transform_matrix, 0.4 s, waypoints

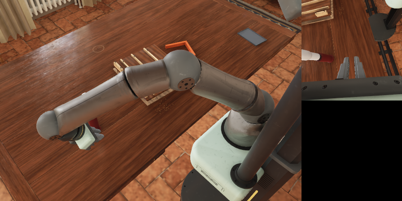R 349 442 211, 5 -53 -85, -98 11 -13, 12. Base. Camera -118 625 963, 47 -43 -77, -68 -74 0
matrix: -0.168 -0.984 0.054 0.349 -0.840 0.114 -0.530 0.442 0.515 -0.134 -0.846 0.211; gripper: 0.012
base: 0.000 0.000 0.000

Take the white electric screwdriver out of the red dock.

matrix: -0.084 -0.995 0.058 0.370 -0.877 0.046 -0.479 0.434 0.474 -0.091 -0.876 0.242; gripper: 0.032
